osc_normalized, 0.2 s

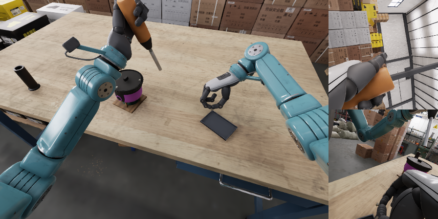R 555 -162 65, -39 15 -91, 5 99 15, 0, tips 18 38 106, 19 51 108, 7 44 68. L 586 28 393, 5 -77 64, -100 -9 -3, 0, tips 65 -96 78, 20 -28 80, 4 -26 67. Base. Head 0 50. Camera 186 0 502, 64 0 -77, 0 -100 0

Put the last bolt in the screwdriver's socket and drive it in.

[0.062, 0.097, 0.057, 0.069, 0.115, -0.187, 0.99, 0.000, 0.000, 0.000, 0.000, 0.000, 0.000, 0.000, 0.000, 0.000, 0.025, -0.106, -0.067, -0.127, -0.074, -0.019, 1.00, 0.000, 0.000, 0.000, 0.000, 0.000, 0.000, 0.000, 0.000, 0.000, 0.000, 0.000, 0.000, 0.000, 0.000]
